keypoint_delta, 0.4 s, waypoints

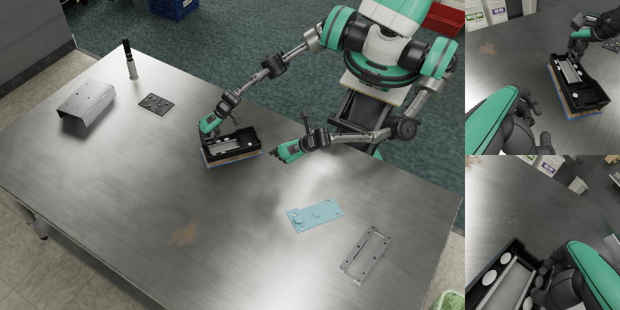R -101 1285 1126, -1 100 0, -92 -1 -39, 12, tips 15 27 124, 15 65 125, 6 44 70, -10 41 62, -22 40 56. L 185 1226 1035, -12 79 60, 91 -15 38, 16, tips 17 -25 107, 17 -69 108, 6 -43 74, -9 -40 66, -22 -39 60. Base. Camera 1349, 0 77 63, 100 1 0

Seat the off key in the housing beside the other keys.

R500501500493499498506499503t500505500i500497500m500499504r500499504l501499504 L500500500496500498504499502t500500500i500501500m500500499r500501500l501500500 B500500500
